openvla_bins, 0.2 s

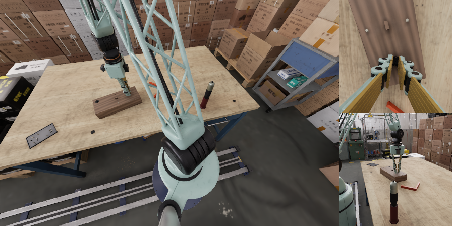R -300 -151 808, 1 57 82, -12 -81 57, 13. Base. Camera 668, 0 -57 -82

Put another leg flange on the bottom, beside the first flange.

110 132 117 128 121 118 10 128 128 128
